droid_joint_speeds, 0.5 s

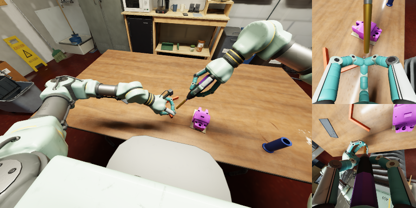R joints 94 39 -79 101 -88 95 1, 451 -76 245, -19 52 -83, -85 -52 -12, 25, tips 0 -19 145, 19 11 145, -17 10 145. L joints 73 43 -88 127 -132 48 -55, 431 -4 104, 22 -73 -64, -73 -56 39, 0, tips 0 8 132, 7 -4 132, -7 -4 131. Torso joints 288. Base. Camera 101 16 557, 61 14 -78, 22 -98 0

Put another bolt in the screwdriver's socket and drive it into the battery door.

[0.00, 0.00, 0.00, 0.00, 0.00, 0.00, 0.00, 0.93, 0.000, 0.000, 0.000, 0.000, 0.000, 0.000, 0.000, 0.000, 0.000, 0.00, 0.00, 0.00, 0.00, 0.00, 0.00, 0.00, 1.00, 0.000, 0.000, 0.000, -0.003, 0.002, -0.001, 0.002, 0.000, 0.000, 0.000, 0.000, 0.000, 0.000]
